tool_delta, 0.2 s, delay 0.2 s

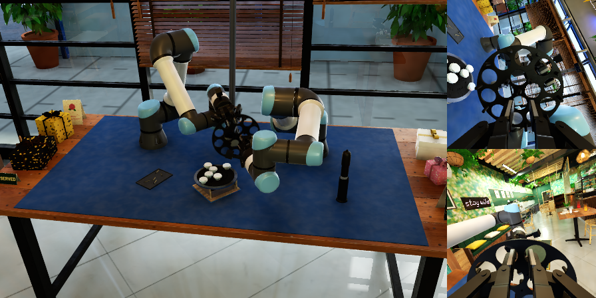R -4 731 1525, 22 3 -97, -94 26 -21, 21. L 41 793 1444, -25 1 97, 24 -97 7, 26. Camera 1867, -2 49 87, 100 4 0

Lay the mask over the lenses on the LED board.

R473524480475488521479 L433511478528494499529
